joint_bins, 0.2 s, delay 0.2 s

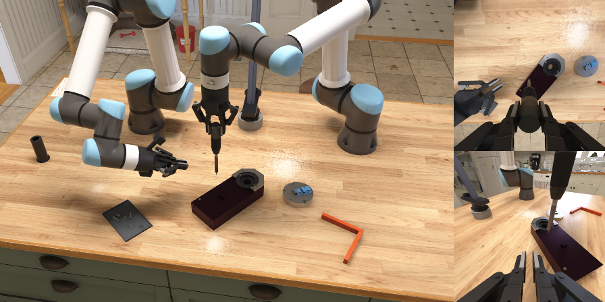R joints -10 14 117 79 46 28, 431 -177 135, -45 78 -44, 87 50 0, 10. L joints 40 13 85 98 90 38, 422 -58 286, 0 -1 -100, 2 100 -1, 30. Camera 1408 142 1025, -76 -13 -64, -16 99 -1

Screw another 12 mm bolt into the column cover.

128 128 128 128 128 128 30 116 122 141 134 128 81 0
